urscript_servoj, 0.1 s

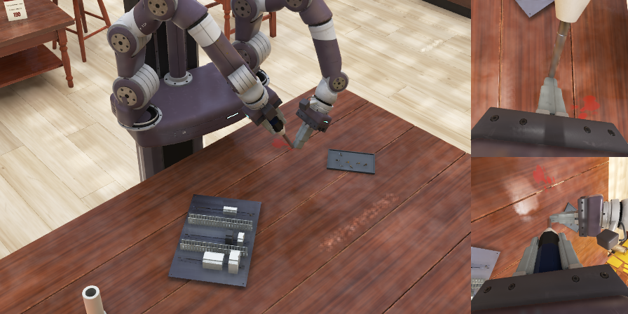R joints -38 -1 32 109 55 30 -9, 304 121 208, 0 53 -85, 0 85 53, 33. L joints 30 -1 56 103 40 46 26, 301 212 96, 0 -52 -85, -100 0 0, 0. Torso joints 644. Base. Camera 1397 -709 1218, -65 41 -64, 53 85 1
servoj([-0.6660, -0.0110, 0.5528, 1.9081, 0.9652, 0.5299, -0.1491]) # right
rq_move(167) # right
servoj([0.5211, -0.0102, 0.9809, 1.8048, 0.6912, 0.7975, 0.4491]) # left
rq_move(255) # left
set_torso([0.644])
set_base([0.000, 0.000, 0.0000])

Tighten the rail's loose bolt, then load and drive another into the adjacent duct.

servoj([-0.6633, -0.0195, 0.5600, 1.9083, 0.9823, 0.5302, -0.1655]) # right
rq_move(254) # right
servoj([0.5207, -0.0090, 0.9826, 1.8043, 0.6924, 0.7962, 0.4476]) # left
